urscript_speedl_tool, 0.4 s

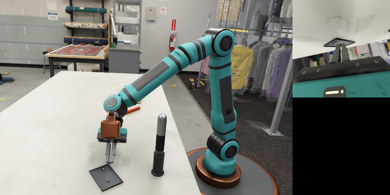R -110 501 680, 1 64 -77, 100 -1 0, 6. Base. Camera 534, 2 34 94, 100 -5 0

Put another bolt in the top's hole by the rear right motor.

speedl(in_tool([0.125, -0.011, -0.190, 0.00, 0.35, 0.00]), a=5)
rq_move(255)
set_base([0.000, 0.000, 0.000])
